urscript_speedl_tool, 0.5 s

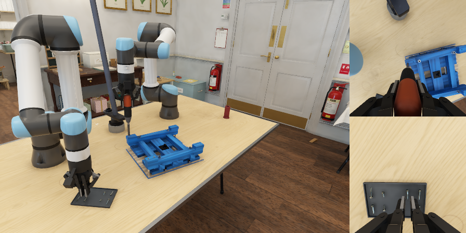R -316 575 646, 0 100 1, -100 0 6, 10. L -218 351 1006, 0 100 1, 96 0 30, 36. Camera 624, 1 38 92, 100 -4 0

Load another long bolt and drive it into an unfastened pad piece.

speedl(in_tool([0.000, 0.000, 0.000, 0.00, 0.00, 0.00]), a=5) # right
rq_move(225) # right
speedl(in_tool([0.000, 0.002, 0.012, 0.00, 0.00, 0.00]), a=5) # left
rq_move(252) # left
